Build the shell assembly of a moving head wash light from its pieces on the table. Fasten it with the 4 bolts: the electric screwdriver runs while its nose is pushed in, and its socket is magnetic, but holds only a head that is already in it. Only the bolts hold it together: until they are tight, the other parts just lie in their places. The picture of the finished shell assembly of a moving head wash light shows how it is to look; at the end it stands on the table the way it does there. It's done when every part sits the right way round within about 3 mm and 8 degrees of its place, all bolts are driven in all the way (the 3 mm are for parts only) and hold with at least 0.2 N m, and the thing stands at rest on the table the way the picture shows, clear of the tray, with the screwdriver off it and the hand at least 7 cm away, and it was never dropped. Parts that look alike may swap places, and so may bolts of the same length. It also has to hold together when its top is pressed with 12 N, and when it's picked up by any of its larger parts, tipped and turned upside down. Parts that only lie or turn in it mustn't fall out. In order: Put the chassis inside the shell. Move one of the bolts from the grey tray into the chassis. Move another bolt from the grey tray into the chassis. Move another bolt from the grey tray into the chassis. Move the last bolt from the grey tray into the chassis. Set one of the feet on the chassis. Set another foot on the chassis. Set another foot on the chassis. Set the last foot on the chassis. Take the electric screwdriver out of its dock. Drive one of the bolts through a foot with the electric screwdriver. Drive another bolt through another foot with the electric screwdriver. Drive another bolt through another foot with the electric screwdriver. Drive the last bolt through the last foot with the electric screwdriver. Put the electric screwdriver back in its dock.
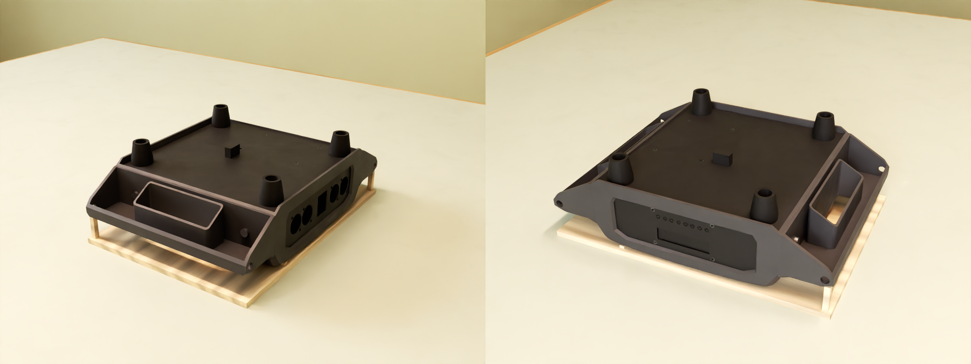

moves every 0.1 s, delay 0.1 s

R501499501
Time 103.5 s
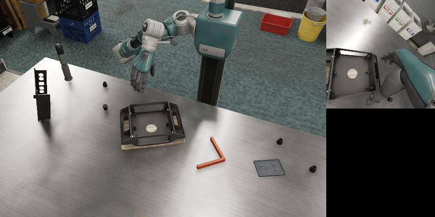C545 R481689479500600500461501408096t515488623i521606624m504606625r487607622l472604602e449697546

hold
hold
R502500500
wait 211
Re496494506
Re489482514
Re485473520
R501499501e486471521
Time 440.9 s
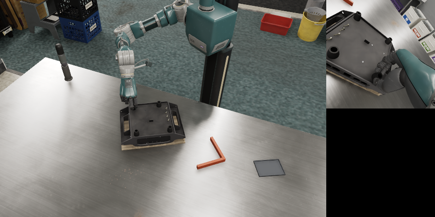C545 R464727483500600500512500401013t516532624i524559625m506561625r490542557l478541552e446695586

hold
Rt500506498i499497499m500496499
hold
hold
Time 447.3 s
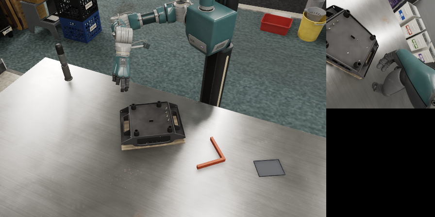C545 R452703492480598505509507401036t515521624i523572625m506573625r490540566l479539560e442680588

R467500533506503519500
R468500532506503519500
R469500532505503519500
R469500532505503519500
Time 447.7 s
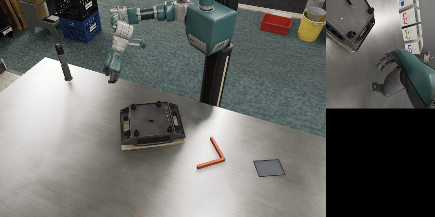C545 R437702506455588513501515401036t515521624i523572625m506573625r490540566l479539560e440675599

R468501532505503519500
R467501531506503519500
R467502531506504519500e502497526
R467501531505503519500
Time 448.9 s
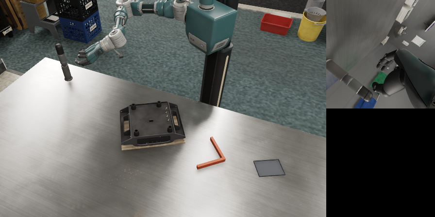C545 R390703546410525535470524408036t515521624i523572625m506573625r490540566l479539560e444677631

R481518517503502512500
R489521510502501508500
R496519505
R500512503
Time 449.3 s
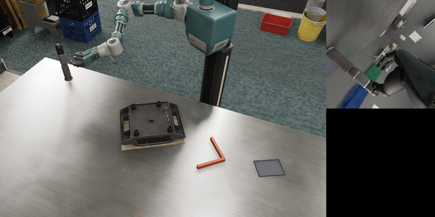C545 R382710552408510539464523409036t515521624i523572625m506573625r490540566l479539560e446680635

R502505501
R502502500
hold
hold
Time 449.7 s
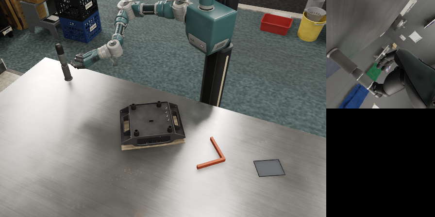C545 R382713553408510538465523409036t515521624i523572625m506573625r490540566l479539560e446682635

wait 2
Rt500496501i500505502m500502501r500500501
Rt500486502i500514502m500510502r499498513l500498505
Rt500475501i499524501m499522502r498510539l500500526
Rt500473498i498524498m498526500r497546553l497525546
Rt500481496i498516497m498522498r498564539l493555539
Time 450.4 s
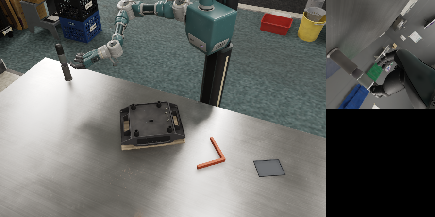C545 R382713553408510538465523409064t515507626i523588628m506584627r490538584l479536570e446682635

Rt500490497i499509497r499553514l493562513
Rt500497499r500522499l496538495
Rr500509498l499515494
Rm500501500l500506497
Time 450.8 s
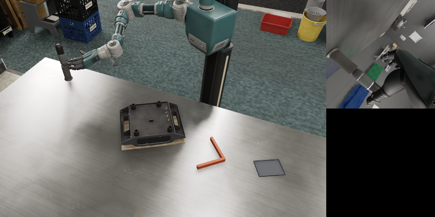C545 R382713553408510538465523409096t515488623i522605624m504605625r487602623l472599605e446682635

hold
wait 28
R500499500
R496501502
R491504505
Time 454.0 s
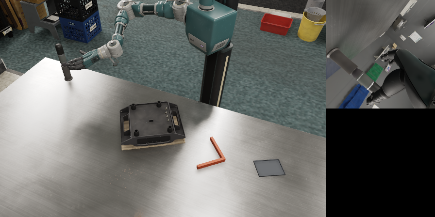C545 R382713553408510538465523409096t515488623i522606624m504606625r487607622l472605602e446682635

R482509510
R475512514
R469511516
R468507516
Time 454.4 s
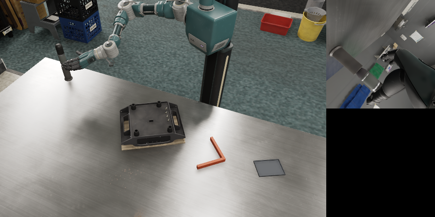C545 R373717557408510539464523409096t515488623i522606624m504606625r487607622l472605602e447682636

R468503515e499497501
R470500513
R473499511
R477499509
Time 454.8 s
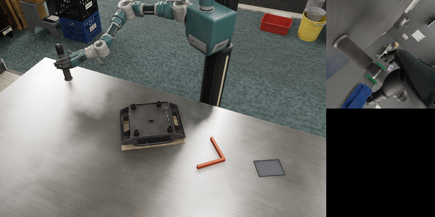C545 R361719563408510539464523409096t515488623i522606624m504606625r487607622l472605602e447682637

R482499507
R486499506
R489499506
R491499505
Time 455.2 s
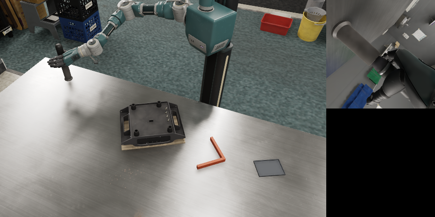C545 R352719566408510539464523409096t515488623i522606624m504606625r487607622l472605602e446682635

R495498503
hold
hold
hold
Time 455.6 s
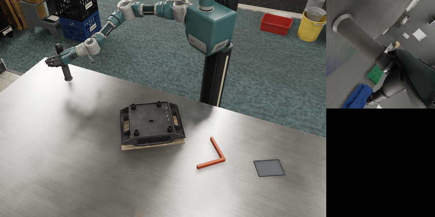C545 R349719567408510538465523409096t515488623i522606624m504606625r487607622l472605602e446682635

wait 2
Rt503507502i500485504m500494500r500499500
Rt510527504i499452495m500469496r500479501l500494503
Rt514551497i499435468m501438468r501445487l503464507
Rt514563481i500457442m501445447r503435456l506437487
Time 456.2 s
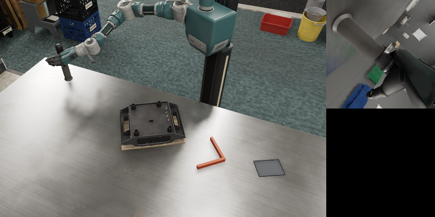C545 R349719567408510538465523409056t522505627i521569624m504583623r487592623l472600605e446682635

Rt509544480i500487451m501472448r503457442l506443455
Rt504524484i500503474m500494475r501487457l500471450
Rt502510492i500503485m500499486r500500482l502498468
Rt501508494i500504485m500500486r500502484l502504480
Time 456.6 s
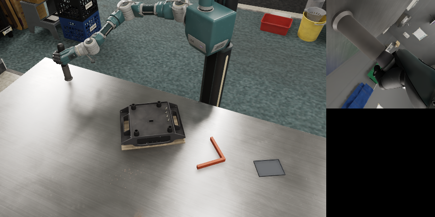C545 R348719568408510539464523410000t533557609i521538578m505539578r490534575l476535573e446682635

Rt501505495i500505484m500501485r500503483l502505479
Rt500506494i500507484m500502484r500504482l502505478
Rt500505496i500508483m500503483r500505481l502507477
R505497497t499505496i500508482m500504482r500506480l501508476
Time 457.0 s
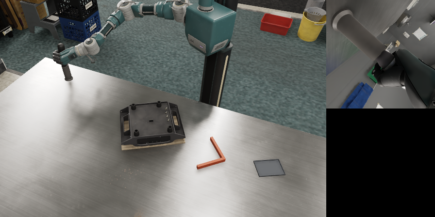C545 R348718568408509539464523410000t535561604i521536576m506538577r490534574l476534572e446682635

R503494497t499506497m500505481r499510479l502508476
R502487497m499505480l502508475
R502478498t499507497i499508482r499510479
R501472499m499505480r499509478l502508476
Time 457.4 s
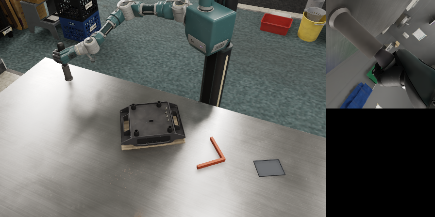C545 R348716567408509538464523409000t535561603i521536576m506537576r491533574l477533572e446681635

R500471499t498508496m499505479l501508473
R501471499t498509495r499507477e499487501
R501471499t498509494i499508482m499505478r499507476l501509472
R501471499t498510494i498508481l501509472
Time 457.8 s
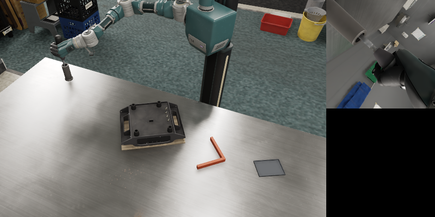C545 R348704567408509538465523409000t535562604i520536575m506536576r491532573l478532572e446677637

R501472499t498510493m499505478r499507475
R501471499t498511493m499505477l500511473
R501472499i499508481r499508474l501511472
R501477499t498511493i499508480l501511473
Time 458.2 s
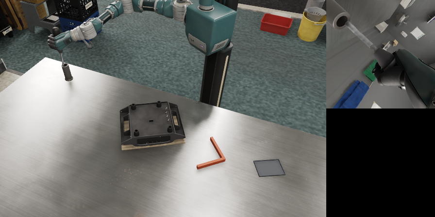C545 R348693567408509538465523409000t535563603i520535575m505536575r491531573l478530571e446673638

R501483500t497512492m499505476
R502489500
Ri498508480
Rt498513492
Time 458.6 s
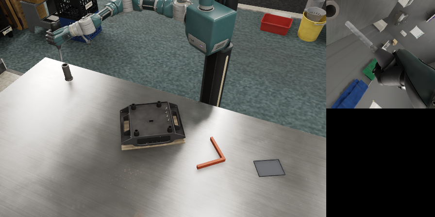C545 R348688567408509538465523409000t535563603i520535575m506536575r491531573l479530571e446671638

Rt498513491i498508479
hold
Rl501511473
hold
Rt497513491i498508478
hold
hold
hold
Ri498507477l500511473
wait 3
Rl500510474
Rl499510474
Rl500510474
Rt497512491l500510474
Rl500510473
Rl500510474
hold
Rl500510473
Rt498512492l500511474
hold
Rt498511493l500510473
Rr500508474l500510474
Rl500511474
Rm498506476l500510473
Rl500511474
Rl500510473
Rt497511493l500511474
Rr499508475l500510473
Rl500511474
hold
R502497500
R502494500m499506476e500493499
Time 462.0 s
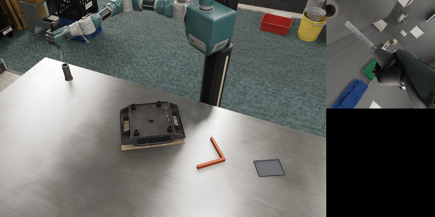C545 R348688567408509538464523409000t535563603i519535575m505535575r491531573l478530571e446670638

R502489500t498511493
R502483499e499483499
R502480500l500510473e499479499
R501472500499500499500l500510474e500473499
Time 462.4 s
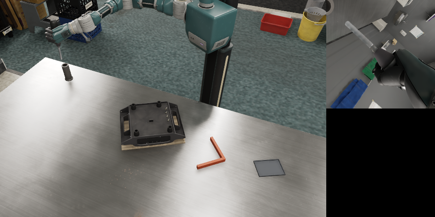C545 R348683567408509538464523409000t535563603i519535575m505535575r491531573l478530571e446667638

R502470500t498511493l500510473e500471499
R502466500l500511474e500468499
R502465499i499508477e500465499
R502462499e500463499
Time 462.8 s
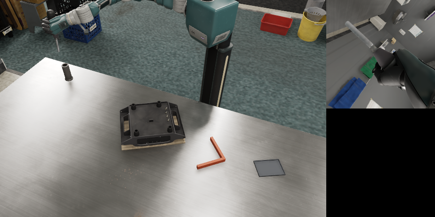C545 R348670567408510538465523409000t535563603i520535575m505535575r491531573l478530571e446655638

R502461499e499462499
R502460500l499510473e499462499
R502461500l500511474e499463499
R502463500e499464500
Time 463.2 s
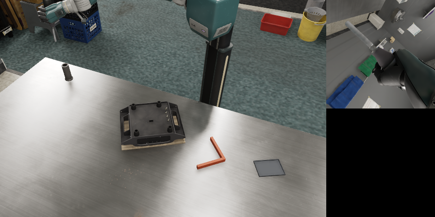C545 R348654567408510538465523409000t535563603i520535575m505535575r491531573l478530571e446639638

R502466500e498466500
R502468500r499508475e498470500
R502472500t498511494l500510473e497474500
R502477500l500510474e497478500
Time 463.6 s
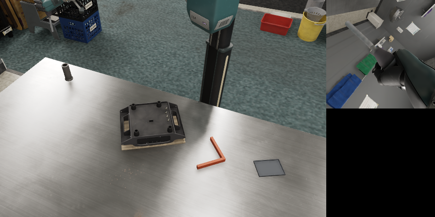C545 R348641567408510538465523409000t535563603i520535575m505535575r491531573l478530571e447625637

R502483500i498508477e497483501
R502488500
Rt498511492
hold
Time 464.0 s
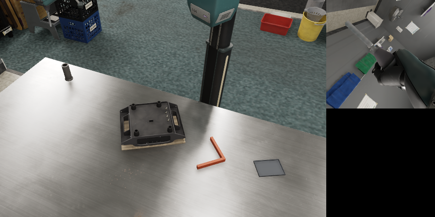C545 R348635567408510538465523409000t536563604i520535575m505535575r491531573l478530571e447618637

hold
hold
Rt499511493
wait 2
Rm500506476
Rt498511493 B499501503
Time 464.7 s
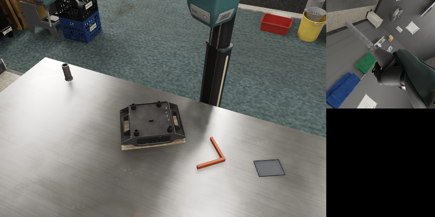C545 R348635567408510538465523409000t536563603i520535574m505535575r491531573l478530571e447618637

B498505512
B496511527
Rm499506476 B493518542
B490523556
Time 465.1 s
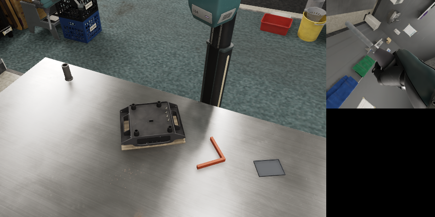C545 R352635551406510532471522407000t536563603i520535574m506535575r491531573l478530571e447618627

B488528565
B487530572
B487531575
Rt497511493 B486530576
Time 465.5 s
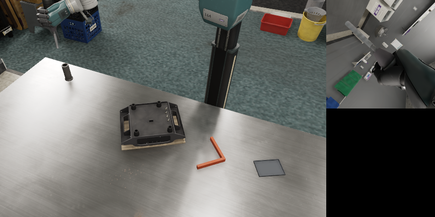C545 R372635508402510515487523403000t536563603i520535574m506535575r491531573l478530571e450618605

B487529572
Rm498506476 B488527566
Rr498508475l499510474 B490523556
Rl500511474 B492519544
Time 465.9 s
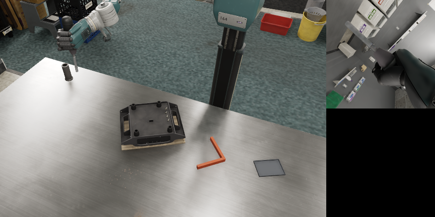C545 R402635465401510495507523403000t536563603i519534574m505535575r491531573l478530571e459618575

B495513530
B498506515
hold
Rr499509475
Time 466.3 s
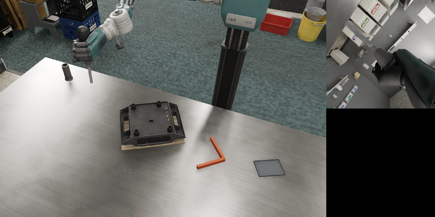C545 R416635451401510487515523404000t536563603i519534574m505535575r491531573l478530571e466618562

hold
Rm499506476
hold
hold
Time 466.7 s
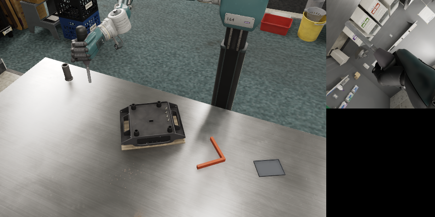C545 R415635452401510487515523404000t536563603i519534574m505535575r491531573l478530571e466618562

Rl499510474
hold
Rt498511493
Rr499509475
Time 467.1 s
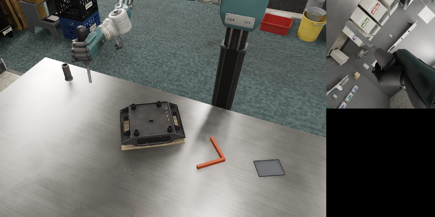C545 R415635452401510487515523404000t536563603i519534574m505535575r491531573l477529571e466618562

hold
Rl500511474
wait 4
R504501500501499498500
R507506500502497497500r500509475
R512514499505493495500
R517521498507490492500
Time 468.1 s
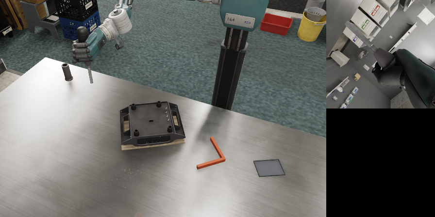C545 R416636451402512486517524404000t536563603i519534574m505535575r491531573l478530571e466618563

R522524496508488490500l500511474
R525526494509487490500
R525527494510487490500i499508477
R525528493510486489500r499509475
